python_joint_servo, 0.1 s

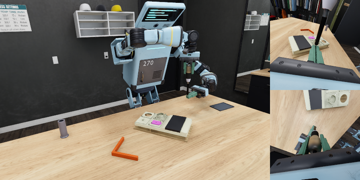R joints 126 9 -98 84 -74 87 -58, 481 10 1076, 0 0 -100, -75 -66 0, 34. L joints 60 34 -60 87 -50 47 -85, 483 19 911, 0 -98 -19, -100 0 0, 2. Torso joints 463. Base. Camera 1203 -731 1294, -85 42 -31, 46 89 -5
right.servo_j([2.192, 0.160, -1.703, 1.462, -1.286, 1.521, -1.018])
right.gripper.move(0.034)
left.servo_j([1.048, 0.591, -1.044, 1.515, -0.880, 0.822, -1.487])
left.gripper.move(0.002)
torso.move(0.463)
base.move(0.000, 0.000, 0.000)

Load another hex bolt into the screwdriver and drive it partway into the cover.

right.servo_j([2.194, 0.160, -1.704, 1.461, -1.284, 1.522, -1.001])
right.gripper.move(0.000)
left.servo_j([1.051, 0.593, -1.044, 1.519, -0.881, 0.821, -1.482])
left.gripper.move(0.000)
